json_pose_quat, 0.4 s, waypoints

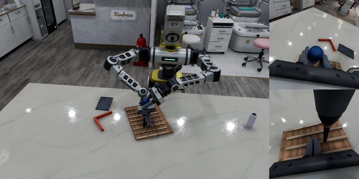R 549 -101 32, 68 29 -67, 40 -92 0, 2. L 571 -145 198, 35 -78 -52, -91 -41 0, 34. Base. Camera 1492 -57 940, -82 -12 -57, -15 99 0
{"right": {"position": [0.549, -0.101, 0.032], "rotation": [0.081, -0.895, -0.188, -0.396], "gripper": 0.002}, "left": {"position": [0.571, -0.145, 0.198], "rotation": [0.266, 0.733, -0.474, 0.409], "gripper": 0.034}, "base": [0.000, 0.000, 0.000]}

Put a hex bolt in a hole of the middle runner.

{"right": {"position": [0.549, -0.101, 0.027], "rotation": [0.080, -0.897, -0.188, -0.391], "gripper": 0.006}, "left": {"position": [0.572, -0.145, 0.211], "rotation": [0.265, 0.733, -0.475, 0.408], "gripper": 0.000}}
